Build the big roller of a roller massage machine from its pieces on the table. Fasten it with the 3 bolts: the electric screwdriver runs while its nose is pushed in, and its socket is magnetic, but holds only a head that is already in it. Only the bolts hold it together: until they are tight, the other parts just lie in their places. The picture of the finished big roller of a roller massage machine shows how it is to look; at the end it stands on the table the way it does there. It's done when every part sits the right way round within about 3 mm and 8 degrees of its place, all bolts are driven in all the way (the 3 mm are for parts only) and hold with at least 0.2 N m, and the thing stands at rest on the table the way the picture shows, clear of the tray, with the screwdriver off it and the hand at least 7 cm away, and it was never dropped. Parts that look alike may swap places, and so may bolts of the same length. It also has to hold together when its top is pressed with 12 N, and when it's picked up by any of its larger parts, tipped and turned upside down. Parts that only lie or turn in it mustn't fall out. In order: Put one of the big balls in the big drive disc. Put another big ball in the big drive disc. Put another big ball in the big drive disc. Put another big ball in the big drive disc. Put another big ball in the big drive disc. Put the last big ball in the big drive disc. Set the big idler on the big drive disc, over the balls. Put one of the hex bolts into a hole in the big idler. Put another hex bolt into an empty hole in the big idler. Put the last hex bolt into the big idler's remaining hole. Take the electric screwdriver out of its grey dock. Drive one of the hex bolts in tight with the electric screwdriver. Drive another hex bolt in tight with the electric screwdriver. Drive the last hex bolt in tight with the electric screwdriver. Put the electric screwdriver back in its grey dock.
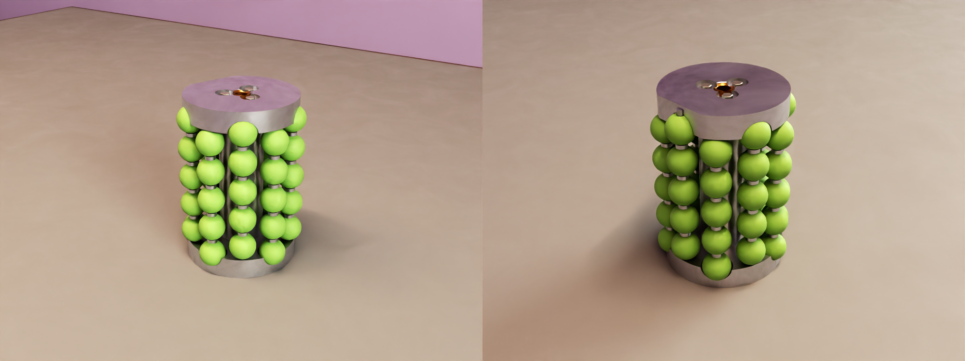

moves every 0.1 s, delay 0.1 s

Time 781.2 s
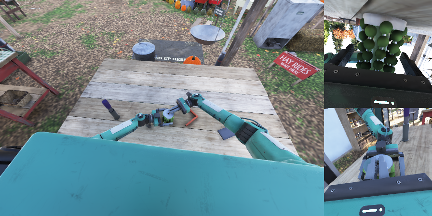C558 R511665343409511460460502592006e602624289 L514680342596518523477500597110e395642270

hold
hold
hold
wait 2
R500500499501500500515
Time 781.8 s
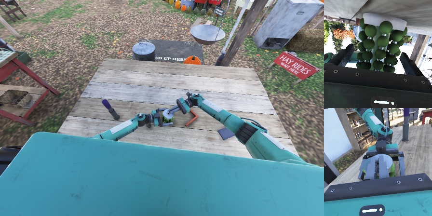C558 R511665343409511460460502592006e602624289 L514680342596518523477500597110e395642270

R500500499501500500507
R500499499500500500500
hold
hold
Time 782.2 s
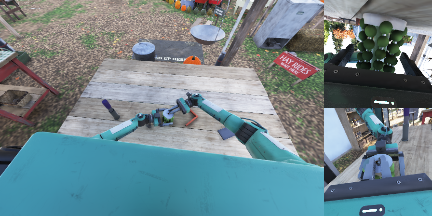C558 R511665343409511460460501592013e602624289 L514680342596518523477500597110e395642270

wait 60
R500498499 L499499499
R500493499 L494498498
R503487500e505493503 L486497496
R513481504 L475495493
R523480507500503500515 L465492490
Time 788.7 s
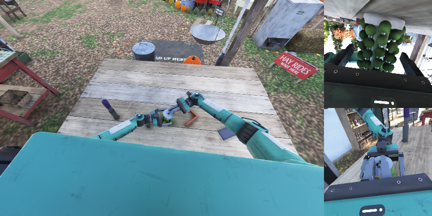C559 R511662343409511460460501592013e605622289 L510680342596518523477500597110e391641268

R529487504500508499500 L456490488501500501500
R530497497500514498530 L451486489502501503495
R524507490501518498500 L452480492506502508500
R518513485501520499517 L457475497510504514497
